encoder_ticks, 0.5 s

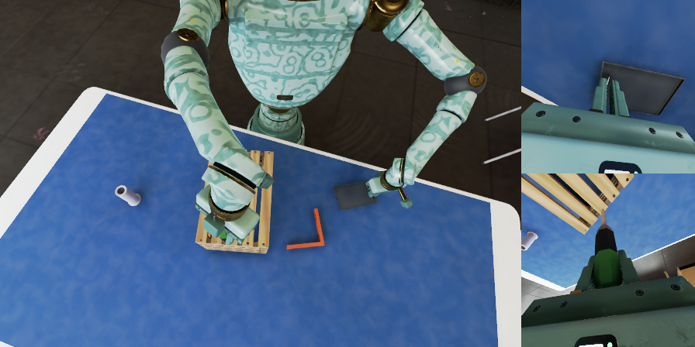R joints 111 4 -107 35 129 -104 98, 675 -153 376, 23 -18 -96, 58 81 -1, 34. L joints 70 56 -97 89 -126 72 31, 447 352 31, 0 0 -100, 22 -98 0, 7. Torso joints 357. Base. Camera 766 -79 910, -40 0 -92, -4 100 2
3312,2093,827,2451,3511,865,3162,34,2839,2685,944,3062,615,2869,2399,7,357,0,0,2048

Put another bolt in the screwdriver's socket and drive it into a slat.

3309,2098,826,2464,3506,873,3166,24,2836,2669,942,3034,619,2866,2385,9,357,0,0,2048
